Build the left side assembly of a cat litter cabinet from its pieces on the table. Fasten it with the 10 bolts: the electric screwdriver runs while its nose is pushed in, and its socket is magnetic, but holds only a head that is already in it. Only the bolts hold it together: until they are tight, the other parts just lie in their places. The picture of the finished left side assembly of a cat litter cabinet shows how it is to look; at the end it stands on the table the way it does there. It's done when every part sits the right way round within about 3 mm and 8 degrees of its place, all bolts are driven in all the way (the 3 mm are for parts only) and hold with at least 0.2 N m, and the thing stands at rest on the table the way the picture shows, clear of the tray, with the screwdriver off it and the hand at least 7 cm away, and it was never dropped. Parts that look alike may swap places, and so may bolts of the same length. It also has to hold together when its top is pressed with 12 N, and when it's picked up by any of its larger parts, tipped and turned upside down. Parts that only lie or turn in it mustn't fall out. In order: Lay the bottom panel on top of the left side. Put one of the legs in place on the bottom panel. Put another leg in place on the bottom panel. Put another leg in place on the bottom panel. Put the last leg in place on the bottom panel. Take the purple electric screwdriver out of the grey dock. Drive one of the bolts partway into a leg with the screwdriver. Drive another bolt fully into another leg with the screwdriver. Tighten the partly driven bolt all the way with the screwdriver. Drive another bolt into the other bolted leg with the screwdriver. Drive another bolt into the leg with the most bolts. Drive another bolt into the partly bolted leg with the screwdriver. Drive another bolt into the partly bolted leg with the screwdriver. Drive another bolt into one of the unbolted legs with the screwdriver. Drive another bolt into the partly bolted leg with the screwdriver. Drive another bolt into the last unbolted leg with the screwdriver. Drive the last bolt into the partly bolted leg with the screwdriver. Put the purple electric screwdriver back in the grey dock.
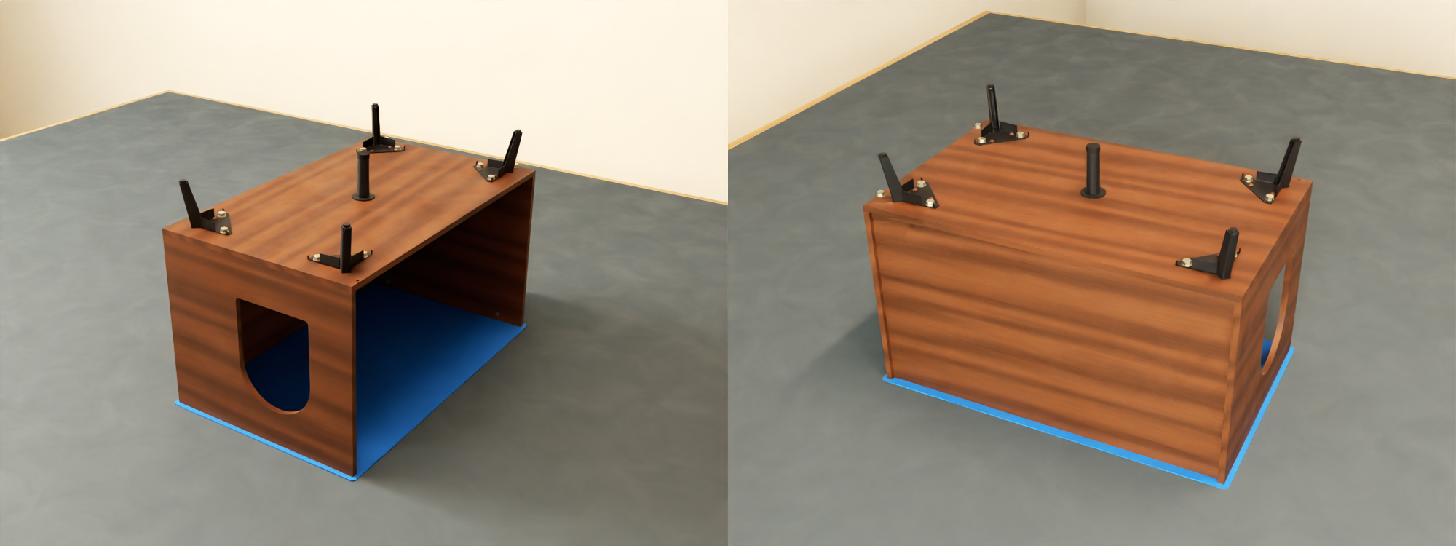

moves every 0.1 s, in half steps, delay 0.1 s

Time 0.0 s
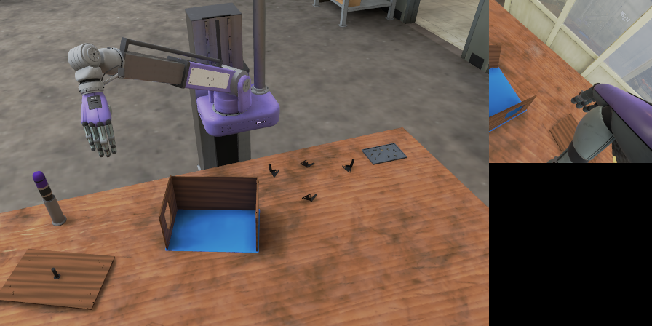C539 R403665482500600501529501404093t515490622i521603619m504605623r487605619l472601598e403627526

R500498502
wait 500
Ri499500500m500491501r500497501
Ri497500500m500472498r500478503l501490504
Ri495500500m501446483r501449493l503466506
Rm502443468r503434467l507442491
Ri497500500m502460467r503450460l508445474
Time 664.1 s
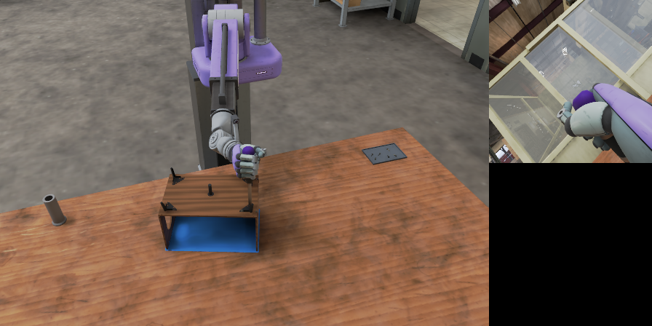C539 R514666456590488459457473414000t536566601i519531574m505529574r492526569l480527569e480677524

hold
R500504500t498504498
hold
R498504500l503500484
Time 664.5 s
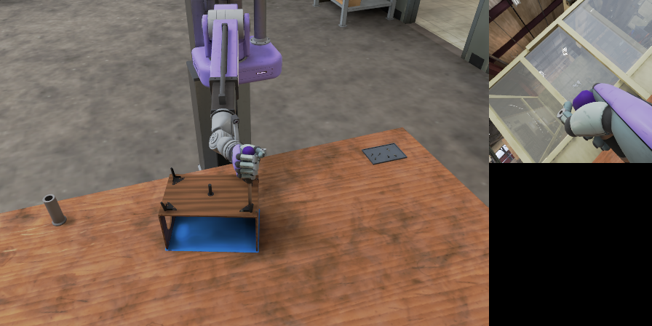C539 R514666456591488459457473414000t536566601i519531574m505529574r492526569l480527569e480677524

R498504500
hold
hold
R498504500
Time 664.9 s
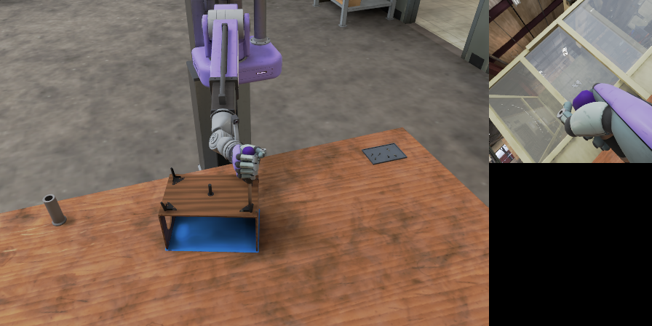C539 R514666456591489459458473414000t536566601i519531574m505529574r492526569l480527569e480677524

hold
hold
R498504500
hold
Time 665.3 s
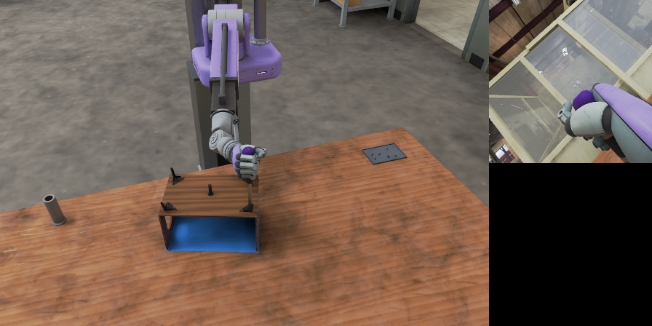C539 R514666456591488459457473414000t536566601i519531574m505529574r492526569l480527569e480677524

Rt498503499m500501499
R498504500
hold
Rm500500499
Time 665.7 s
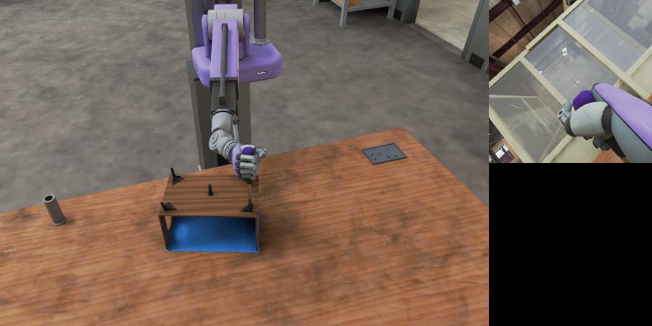C539 R514667456591488459457473414000t536565602i519531574m505529574r492526569l480527569e480677524

hold
R500504500t498504498
hold
hold
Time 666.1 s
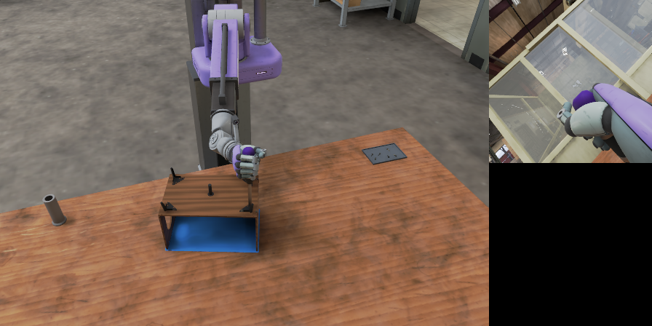C539 R514667456591489459458473414000t536565602i519531574m505529574r492526569l480527569e480677524

hold
hold
R498504500
Rm500499499
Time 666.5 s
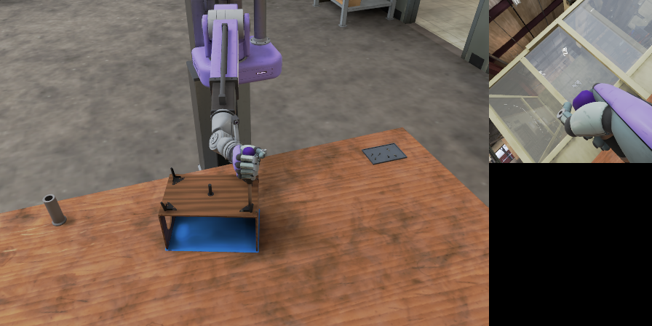C539 R514667456591489459458473414000t536565602i519531574m505529574r492526569l480527569e480677524

Rt498504497
R498504500
hold
Rt498504498r499503484
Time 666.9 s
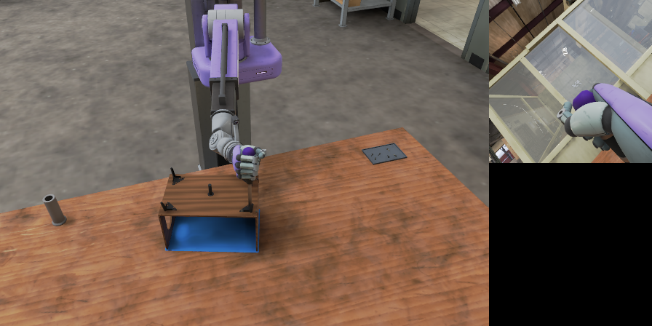C539 R514667456591489459458473414000t536565601i519531574m505529574r492526569l480527569e480677524

hold
hold
hold
R498504500
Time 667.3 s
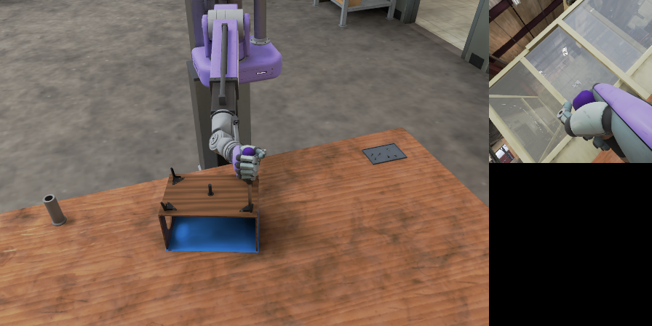C539 R514667456591488459457473414000t536565602i519531574m505529574r492526569l480527569e480677524

Rm500500498
hold
hold
hold
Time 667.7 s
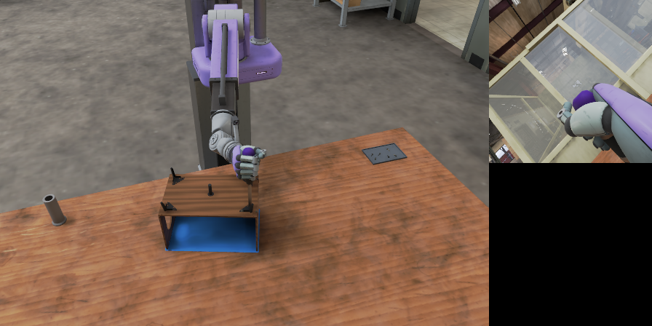C539 R514667456591488459458473414000t536565602i519531573m505529574r492526569l480527569e480677524

hold
hold
Rr500503484
hold
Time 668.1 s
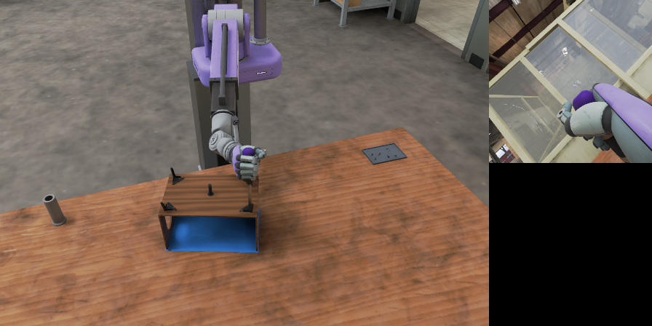C539 R514667456591488459458473414000t536565602i519531574m505529574r492526569l480527569e480677524

Rm500501499
hold
hold
hold
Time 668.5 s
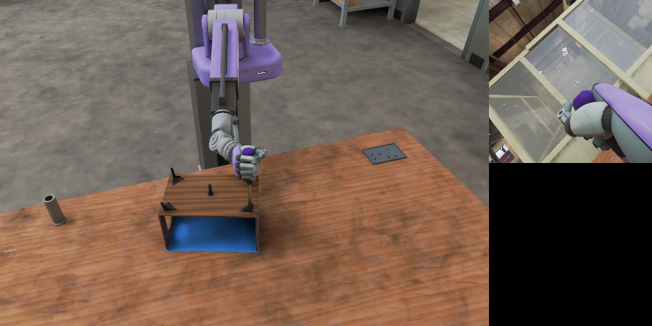C539 R514667456591488459458473414000t536565602i519531574m505529574r492526569l480527569e480677524

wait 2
Rm500500499
hold
R500502500
R500498500498500498500t498505498
R500494502
R500496500500500500500m500499499
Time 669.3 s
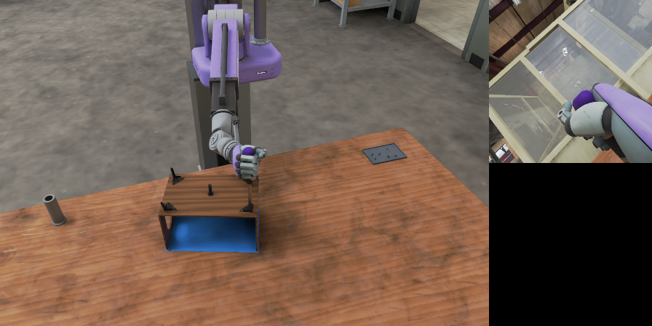C539 R514666456591489459458473414000t536565602i519531574m505529574r492526569l480527569e480677524

R500498500r499503484
Rt498505497
Rl502500484
R498504502498500498500
R498506502498500496500
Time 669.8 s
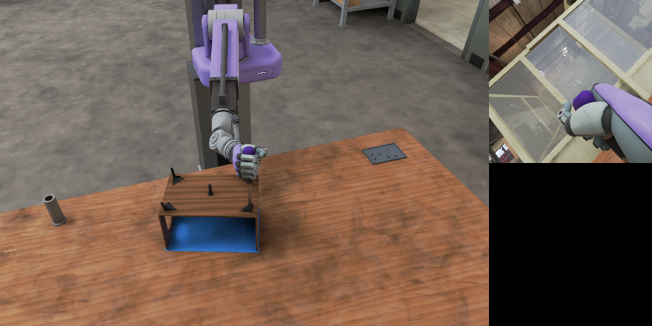C539 R514666456591489459458473414000t536565602i519531574m505528574r491526569l480527569e480677524

R498506500500500496500
R498506498l503500484
hold
Rr500503484
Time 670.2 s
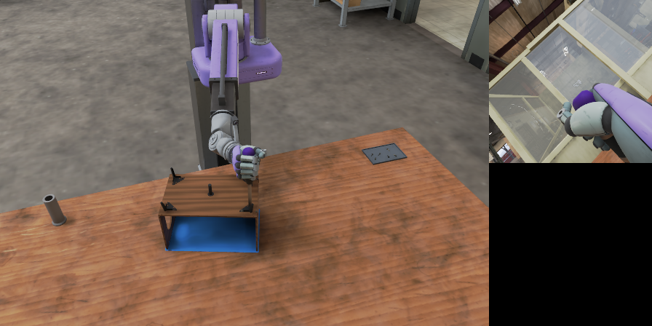C539 R514667456591488460458473413000t536565602i519531574m505528574r491526569l480527569e480677524

Rm500501498
Rt498505496
hold
R500500502
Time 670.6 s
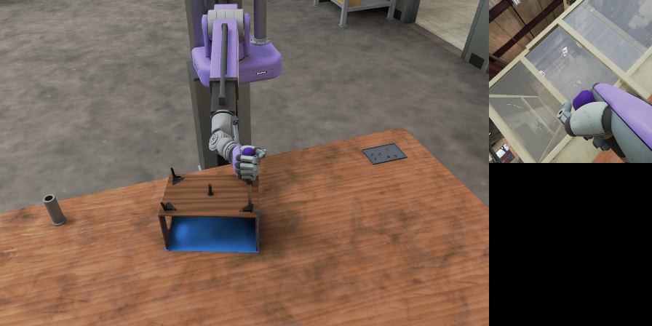C539 R514667456591488459458473413000t536566601i519531574m505529574r492526569l480527569e480677524

R500498502
R498496502498500498500t498504498
R498496500500500498500
Rl503500483
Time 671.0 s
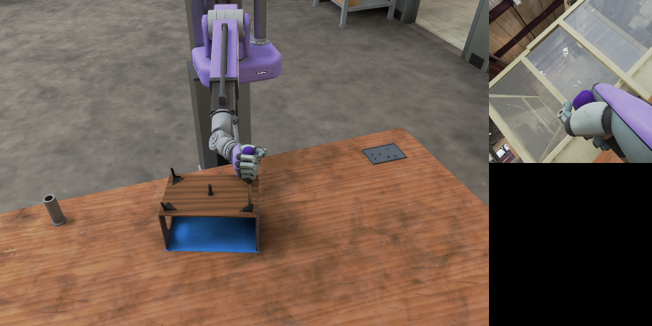C539 R514666456591488460458473414000t536566601i519531574m505529574r492526569l480527569e480677524

hold
hold
Rt498504498m501500499
hold
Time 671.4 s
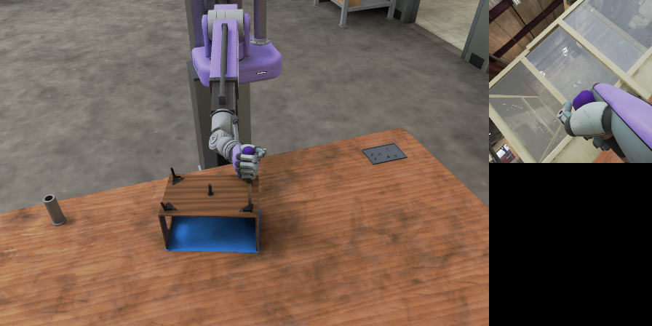C539 R514666456591488459458473413000t536566601i519531574m506529574r492526569l480527569e480677524

hold
hold
hold
Rm500499499
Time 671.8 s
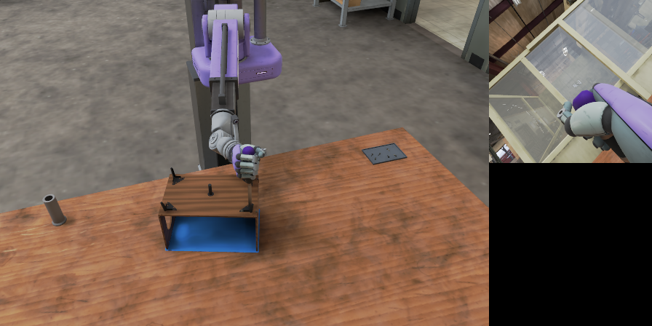C539 R514666456591488459458473413000t536566601i519531574m506529574r492526569l480527569e480677524

Rm499499499
R498498500
R494498498502500496500
R486496497503500490500m500500499r499503484
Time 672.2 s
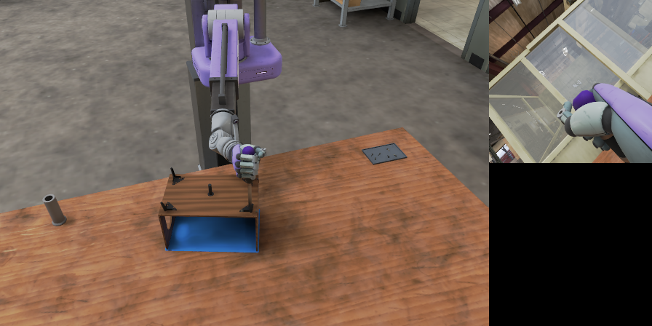C539 R513666456591488459458474413000t536566601i519531574m505528574r492526569l480527569e480677524

R472494496503500482500
R460494496505500476500t498504498
R450496493506502470500
R445498489506502468500
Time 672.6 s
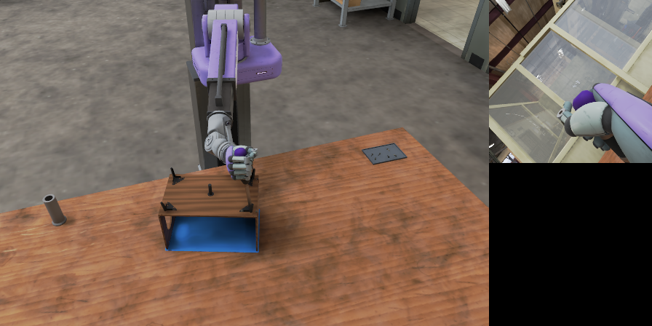C539 R506665455588475459454483413000t536565601i519531574m505528574r491526569l480527569e476678523

R445502489508500467500
R447506489508500467500r500503484
R451508489506500472500m500501499
R457510488507500474500
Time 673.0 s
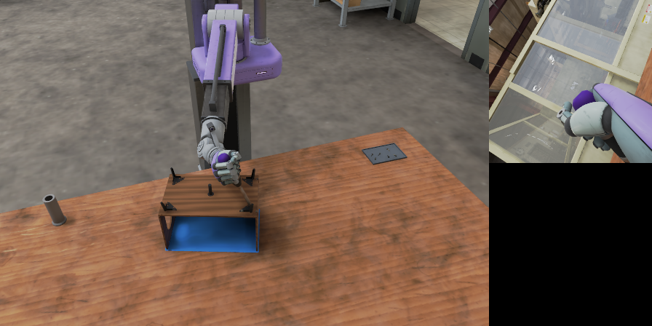C539 R495665452580459457452498412000t536565602i519531573m505529574r492526569l480527569e471682521

R465508492505500478500
R474506495503502484500
R486500499502502492500
R496492500
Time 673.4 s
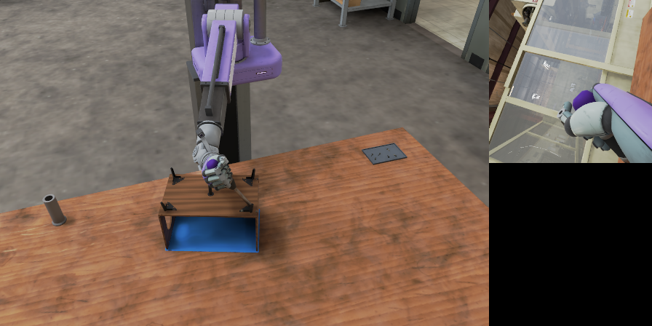C539 R489666450575451456452507412000t536565602i519531574m505529574r492526569l480527569e469685521

R500486502
R500484502
R500486502500500500500
R500492502t497504498
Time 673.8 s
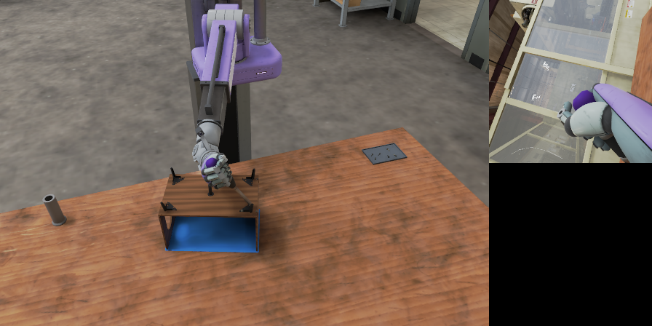C539 R489664450574450456452507412000t536565602i519531574m505529574r492526569l480527569e469683521

Rm501500498
hold
hold
hold
Rm500499499
hold
hold
hold
hold
Rm499500498
hold
Rl503500484
hold
Rt498505498
hold
hold
Rm501500499
hold
hold
Rt498505496m500501499
hold
hold
hold
hold
Rt499504498
Rm500500499
hold
hold
hold
hold
Rm500499499
hold
hold
hold
Rt498504498m500500498
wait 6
Rl502500484
Rr500503484
hold
Rl503500484
hold
Rt497504498
Rm500501499
hold
hold
hold
Rm500500499
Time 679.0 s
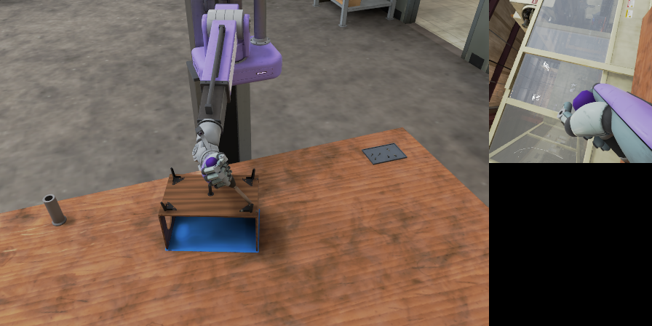C539 R489664450574450456452506412000t537565602i519532573m505529574r492526569l480527569e469683521

hold
hold
hold
Rl503500483
hold
hold
hold
Rm500499499
hold
Rt498504498
Rl504500483
hold
hold
hold
Rl503500483
Rm500500498
hold
Ri501500489
Rt499505497l503500484
hold
Rm500501499
hold
hold
hold
Ri501499490
hold
Rm500500499
hold
hold
hold
Rt498504498
Rm500499499
hold
hold
hold
hold
Rt497505498
hold
hold
Rm501500498
hold
Rt498505496
hold
hold
Rm500501499
Ri500498490
Rm499501499l502500484
Rt498504498
hold
Rl503500484
Rm500500499
hold
hold
Rt498504498i501499490
Rm500499498
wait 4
Rl503500483
Rm501500499
hold
hold
hold
Rl504500483
hold
hold
Rm500500499l503500483
hold
hold
Rm499501499
hold
hold
Ri502499490
Rm500500499
Rl503500484
hold
hold
Ri501499489
hold
Rm501499499
R500494502
R498484504
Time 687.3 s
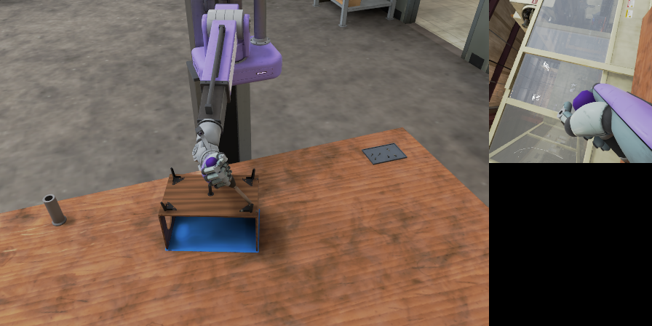C539 R489664450574450456452506412000t536565602i519531574m505529574r492526569l480527569e469683521

R500474506
R509474510500498500500
R519482515500496502500
R531490522498494504500i500499489
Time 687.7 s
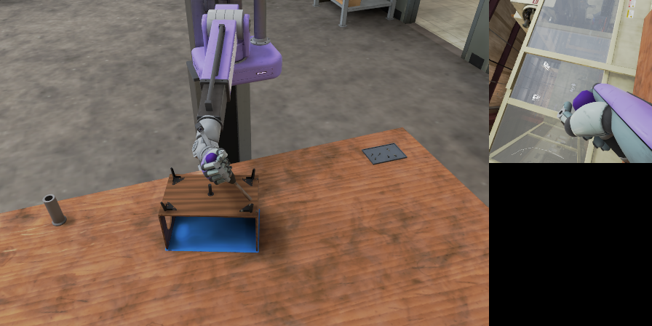C539 R490660452575450456453506412000t536565602i519531574m506528574r492526569l480527569e470679522

R542498532498490504500
R556504541496488504500r499503484
R569508548496486506500m500500498
R579512556494484506500
